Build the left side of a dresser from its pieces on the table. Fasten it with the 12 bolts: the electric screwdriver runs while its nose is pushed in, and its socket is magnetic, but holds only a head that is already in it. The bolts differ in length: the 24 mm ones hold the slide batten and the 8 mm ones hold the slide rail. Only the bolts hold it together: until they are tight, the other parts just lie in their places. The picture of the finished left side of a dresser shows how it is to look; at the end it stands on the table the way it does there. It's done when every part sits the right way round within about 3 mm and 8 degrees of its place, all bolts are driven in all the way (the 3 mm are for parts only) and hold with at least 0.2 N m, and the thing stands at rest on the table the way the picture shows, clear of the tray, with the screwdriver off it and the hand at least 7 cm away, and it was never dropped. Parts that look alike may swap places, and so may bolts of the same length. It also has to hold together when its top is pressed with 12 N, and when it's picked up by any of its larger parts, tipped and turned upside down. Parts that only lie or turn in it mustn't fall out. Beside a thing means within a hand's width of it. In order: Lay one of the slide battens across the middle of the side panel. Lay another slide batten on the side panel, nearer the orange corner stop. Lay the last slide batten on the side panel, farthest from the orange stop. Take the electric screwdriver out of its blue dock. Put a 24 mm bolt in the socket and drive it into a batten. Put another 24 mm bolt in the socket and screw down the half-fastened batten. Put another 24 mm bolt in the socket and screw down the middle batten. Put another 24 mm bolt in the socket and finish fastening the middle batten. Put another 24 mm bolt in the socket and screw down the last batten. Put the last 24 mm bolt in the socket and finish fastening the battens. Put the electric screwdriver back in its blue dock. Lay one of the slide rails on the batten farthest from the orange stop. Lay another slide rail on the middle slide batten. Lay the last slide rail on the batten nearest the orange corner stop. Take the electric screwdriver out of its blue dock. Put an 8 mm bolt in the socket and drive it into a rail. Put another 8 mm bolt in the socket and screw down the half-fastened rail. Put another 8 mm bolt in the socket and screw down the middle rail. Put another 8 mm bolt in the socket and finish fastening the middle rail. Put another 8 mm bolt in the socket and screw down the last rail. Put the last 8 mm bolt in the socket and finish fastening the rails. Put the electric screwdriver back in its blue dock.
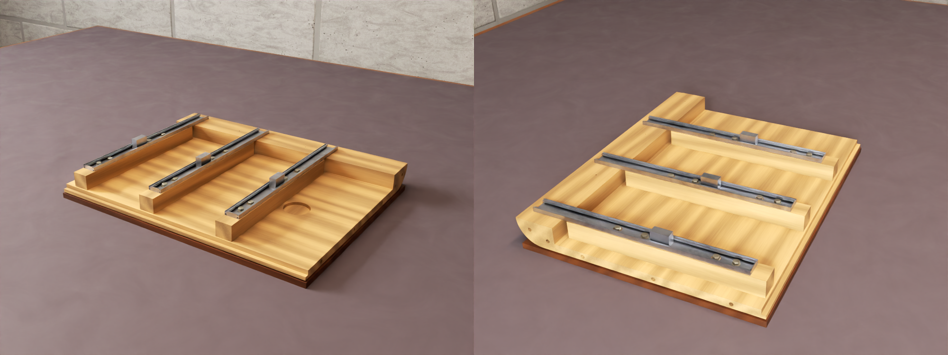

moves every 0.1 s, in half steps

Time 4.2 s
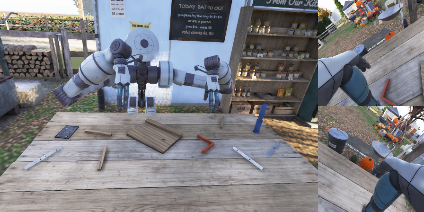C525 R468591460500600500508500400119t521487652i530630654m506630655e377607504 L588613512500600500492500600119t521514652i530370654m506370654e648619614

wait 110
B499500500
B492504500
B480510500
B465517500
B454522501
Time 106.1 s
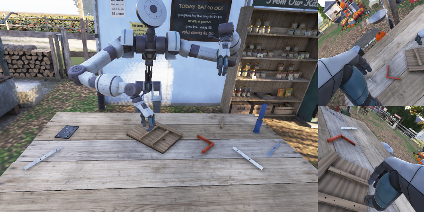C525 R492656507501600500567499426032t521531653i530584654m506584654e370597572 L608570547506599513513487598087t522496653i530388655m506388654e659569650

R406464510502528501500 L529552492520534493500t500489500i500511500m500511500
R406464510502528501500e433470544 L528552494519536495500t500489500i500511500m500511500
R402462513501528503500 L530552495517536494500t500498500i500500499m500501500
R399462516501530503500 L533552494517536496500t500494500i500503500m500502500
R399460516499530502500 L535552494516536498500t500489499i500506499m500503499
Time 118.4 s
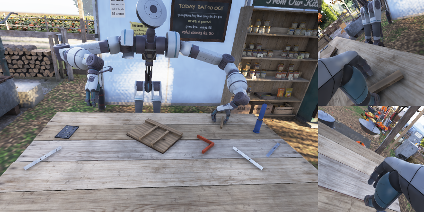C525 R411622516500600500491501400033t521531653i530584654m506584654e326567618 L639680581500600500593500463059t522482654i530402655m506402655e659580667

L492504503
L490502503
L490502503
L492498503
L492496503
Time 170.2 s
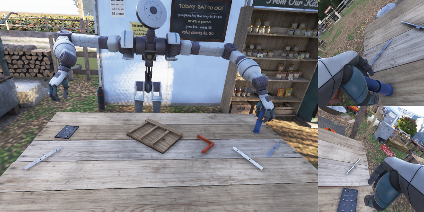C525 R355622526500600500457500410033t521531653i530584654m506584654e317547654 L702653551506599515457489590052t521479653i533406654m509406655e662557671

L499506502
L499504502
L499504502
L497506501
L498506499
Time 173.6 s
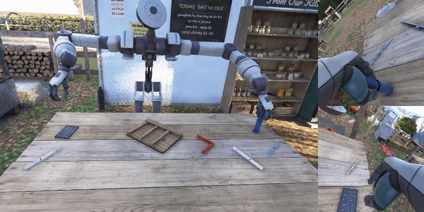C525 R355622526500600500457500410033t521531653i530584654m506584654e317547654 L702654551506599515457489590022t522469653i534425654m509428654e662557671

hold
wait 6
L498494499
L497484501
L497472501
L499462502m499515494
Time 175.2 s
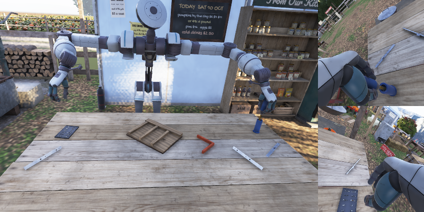C525 R355622526500600500457500410033t521531653i530584654m506584654e317547654 L702636551506599515457489590022t522470653i534426654m510428655e662555675

L500428504
L500432504
L501442503
L501456498
L500468496
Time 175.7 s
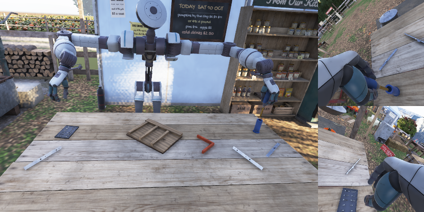C525 R355622526500600500457500410033t521531653i530584654m506584654e317547654 L702622552506599515457489590022t522470653i534426654m510428655e662554678

L500480496
hold
L500496500
hold
hold
hold
hold
Lt502475493
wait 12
Rt500496501i499507502m500496498
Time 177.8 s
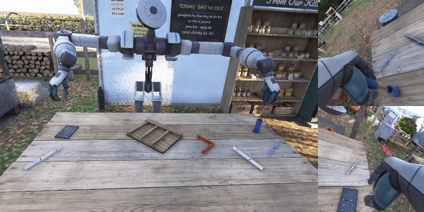C525 R355622526500600500457500410033t521531653i530584654m506584654e317547654 L702620551506599515457488590022t522470653i534426654m510428655e662554678

Rt500482503i497520503m501480484
Rt500469502i494536501m502472462
Rt500465499i493536497m502477449
Rt501473497m502490458
Rt500483497i497511497m501497480
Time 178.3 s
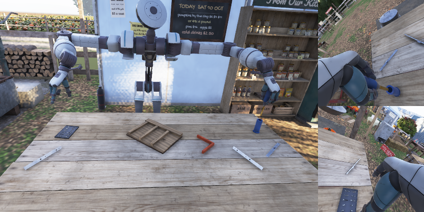C525 R355622526500600500457500410078t522492653i523625654m508555599e317547654 L702620551506599515457488590022t522470653i534426654m510428655e662554678

Rm500499492
Rm500500496
hold
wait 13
Lm498515493
hold
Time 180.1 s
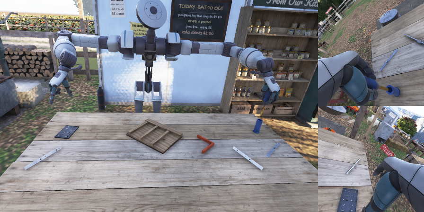C525 R355622526500600500457500410085t521487652i522629653m508554593e317547654 L702620551506599515457488590022t522470653i534426654m509428655e662554678

hold
hold
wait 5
Rt500505501i499493502
R495510502500496500500t500509501i499488502 L498484499
R490524503500492500500t500511501i500486502 L496468500
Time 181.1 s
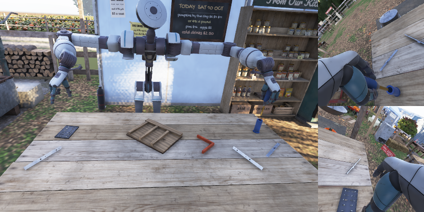C525 R355622526500600500458500409077t521491653i521623654m508554593e317547654 L702620551506599515457488590022t522470653i534426654m508429655e662554678

R481540505500486500500t500511500i500488500 L475458497500504500500
R476552506500480500500t500511500i500489500 L449462493500508500500
R471566508500476500500t500511500i500489499 L419468487502512501500
R467578506498472499500t500510500i500489494 L401470484502516501500m499514493
R462586509498470499500t500510495i501489488 L390472484502518501500
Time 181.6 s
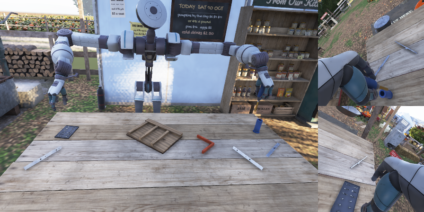C525 R349637527500600501475501403050t522508653i521603653m508554593e317546656 L687611549507599515465488593022t522469653i534426654m508429655e662553679

R463590511499468497500t501511488i502491484 L387472485501518503500
R466588510501470498500t502510484i503491486 L389474488501518503500
R471582508500472500500t502507487i502491492 L389474488501518503500
R474570505498476499500t501506490i501490497 L390474489501516503500
R475558503498480499500t500508495i501490500 L394474486501516503500
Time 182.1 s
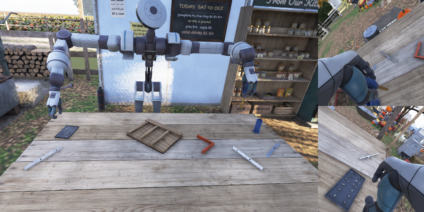C525 R341658529500600501501501400028t524523636i525587635m508554593e317548653 L659605545509599514480488597021t521469653i534426654m508429654e662553677

R480542503498486499500t500510497i501490500 L396474486501518503500m500513494
R486528503500490500500t500509499i500495500 L398474485501518503500
R492514503t501507500i501495500 L397474489501518503500
Rt501507500i501496500 L393476492501518503500i497514495
Rt500508500 L392480491502518501500
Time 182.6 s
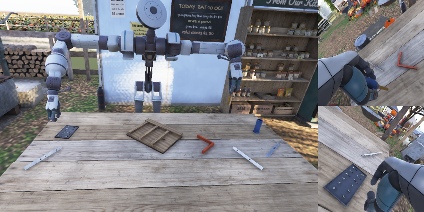C525 R338665530500600501509501400008t524536633i527576635m508554593e317550651 L630598542510599513497487599021t521469653i533426654m509429655e662553669

Rt500497500 L391482487502518501500e497496447
Rt500499499i500496499m500500498e499502502 L389484486501518503500
Rt501502498i501493497m500499496 L387486487501516503500t501475493e495492442
R501506503t501507497i501492496 L389496488502516501500
Rt501507497m500500496 L389484482498518499500e489488429
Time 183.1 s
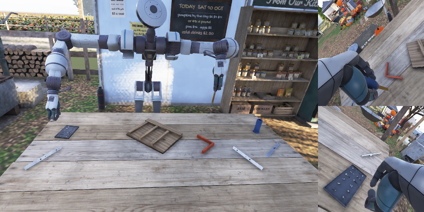C525 R338664530500600500508500400000t525541631i528568632m509553589e317550651 L601594538512599512512487598021t521469653i533426654m509429655e661553654

Rt500506499i500498499m500500496 L389500486502518501500
Rt499500503i499507504m500501503 L391492487499518502500
Rt499499503m500499504 L389488486499518502500e481494424
Ri499506503m500501506 L389494486499518502500
L389494486500518500500
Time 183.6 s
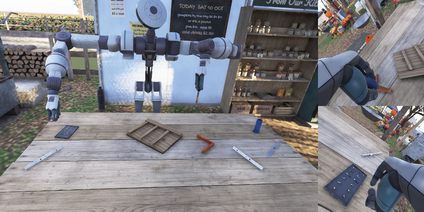C525 R338665530500600501508501400001t524542633i527574636m509554592e317550651 L573594533514599510528487595021t521469653i533426654m509429655e657552634

Rm500501501 L392494489500518500500e470492419
L393494494500518500500
L393490494497518501500
L390494495497518501500e457494418
L390498495497516501500
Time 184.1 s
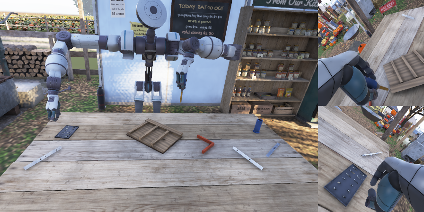C525 R338665530500600501508501400002t524542633i527574636m509555593e317550651 L545593531516599507543487590021t521469653i533426654m509429655e647550612

L388500490500516500500
L387502485499518502500e439496411
L389504482497518501500
L393508483497518501500
L394506486497518501500e430498427
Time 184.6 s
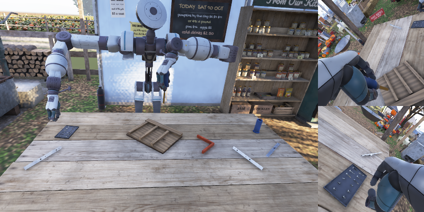C525 R338664530500600500508500400002t524542633i527574636m509555593e317551651 L517594527516599503556488582021t521469653i533426654m509429655e632550589

L392514489497518501500
L389516492496516500500
L389522492497516501500e419508433
L390520491497518501500
L390520491497518501500
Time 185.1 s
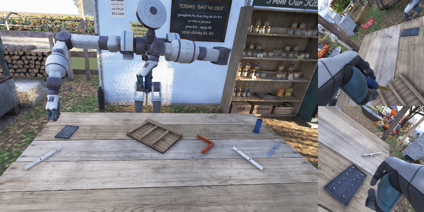C525 R338665530500600501508501400002t524542633i527574636m509555593e317551651 L488599524517599499568489573021t521469653i533426654m509429654e611551571

L392518489497518501500e413510448
L393516488496516500500
L397512487496516500500
L400516491497516501500e418508463
L412510489497514501500
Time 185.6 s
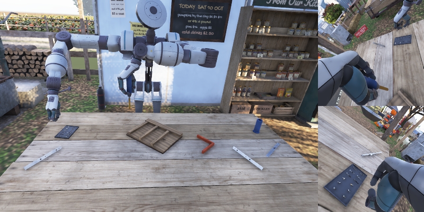C525 R338665530500600501508501400002t524542633i527574636m509555593e317550651 L462604520517598495578490562021t521469653i533426654m509429654e589553559

L425508489497512501500
L447506494497508501500
L465504497497506501500
L483502500
L494500500
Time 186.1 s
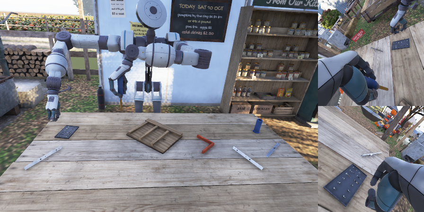C525 R338665530500600501508501400002t524542633i527574636m509555593e317550651 L451605519517598492581491558021t521469653i533426654m509429654e577555555

hold
hold
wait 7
Li498515494
hold
hold
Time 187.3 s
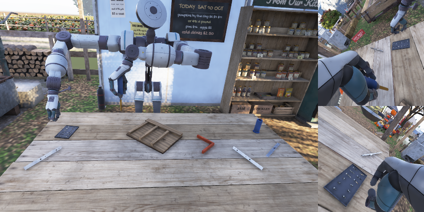C525 R338665530500600501508500400002t524542633i527574636m509555593e317550651 L451605519516598492581491558021t521469653i534426654m509429654e577555555

hold
Li497514495
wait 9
Lm499512494
hold
hold
hold
hold
hold
hold
hold
Li498515494
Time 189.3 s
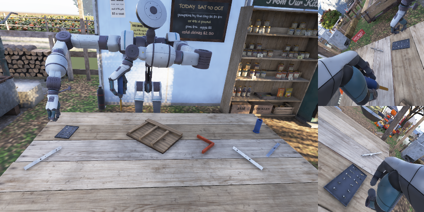C525 R338665530500600501508500400002t524542633i527574636m509555593e317550651 L451605519516598492581491558021t521469653i533426654m508429654e577555555

hold
hold
hold
Lt503475493
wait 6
Lm500512495
hold
hold
hold
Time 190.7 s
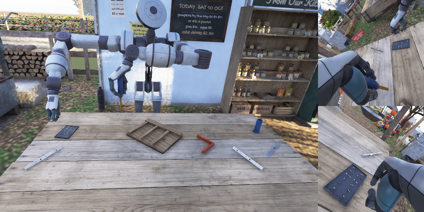C525 R338665530500600501508500400002t524542633i527574636m509555593e317550651 L451605519516598492581491558021t521469653i534426654m510429655e577555555

hold
hold
Lt503475493
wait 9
Lt503475493
hold
hold
hold
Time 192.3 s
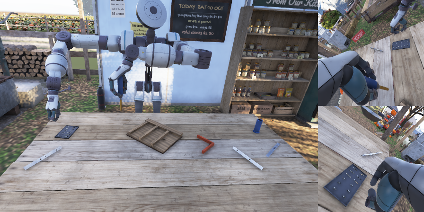C525 R338665530500600501508500400002t524542633i527574636m509555593e317550651 L451605519516598492581491558021t521469653i534426654m510429655e577555555

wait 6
Lt503474493
hold
hold
hold
hold
hold
Lt504474493
hold
hold
Li496515494
hold
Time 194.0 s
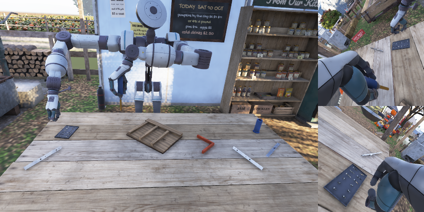C525 R338665530500600501508500400002t524542633i527574636m509555593e317550651 L451605519516598492581491558021t523470653i533426654m510429655e577555555

hold
Lt502474493
R501504496t500503500i500498500
R505514487498504499500t500502499i500498499
R508528473497510497500t501505498i501495498m500500497
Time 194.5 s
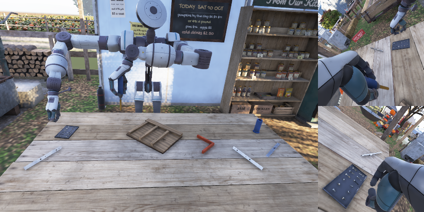C525 R339666528501600500507500400000t524544633i527572635m509555593e317551650 L451605519516598492581491558021t523470653i533426654m509430655e577555555

R513542462497516497500t500507497i501493497m500499496 Lt501474493
R514548454495518496500t501507497i501494497
R512548453495518496500t499498502i499503502m500499500
R507538460495516496500m500500503 Li498515494
R506528470496512499500i499504502
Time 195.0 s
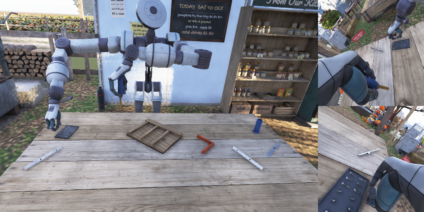C525 R342678517505600497492497400000t524546633i527571635m509554591e319562640 L451605518516598492581491558021t522470653i533426654m509430655e577555555

R503516482t500498501
R503506493497504501500m500501501
R501500498498502499500 Lt501474493
R500500500
hold
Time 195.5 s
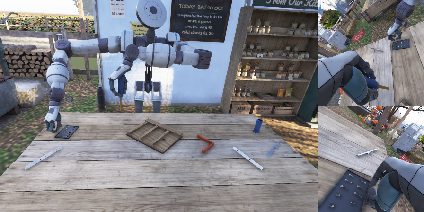C525 R342679516505600495490496401000t524545633i527572635m509554593e319564638 L451605519516598492581491558021t522470653i533426654m509430655e577555555

hold
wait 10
Lt501474493
Li498514495
hold
hold
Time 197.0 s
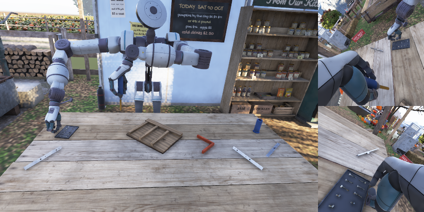C525 R342679516505600495490496401000t524545633i527572635m509554593e319564638 L451605519516598492581491558021t521470653i534426654m510429655e577555555

hold
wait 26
R507502499500496500500
R515506495500492500500
R522510494500488500500
R524512494499486502500
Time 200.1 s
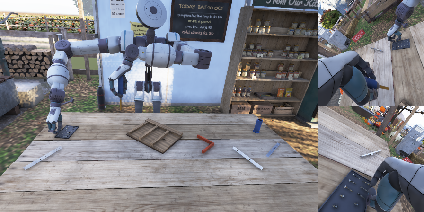C525 R345680515506600496494496400000t524545633i527572635m509554593e320566637 L451605519516598492581491558021t521470653i534426654m510429655e577555555

R523512496499484502500 Lt502474493
R520512497500486500500
R515512500500490500500
R508514501500494500500
R504512501
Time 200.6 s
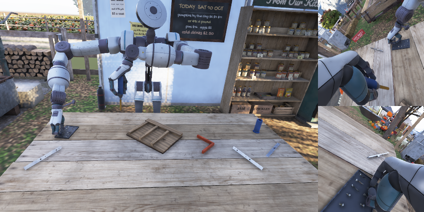C525 R349684514505600496505496400000t524545633i527572635m509554593e320568635 L451605519516598492581491558021t521470653i534426654m510429655e577555555

R502510501
R500506500
hold
hold
hold
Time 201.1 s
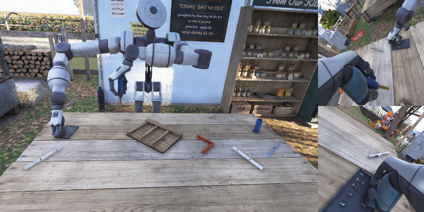C525 R349685514505600496505496400000t524545633i527572635m509554593e320569634 L451605519516598492581491558021t521470653i534426654m510429655e577555555

hold
hold
hold
hold
R500502500
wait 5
Ri500500501
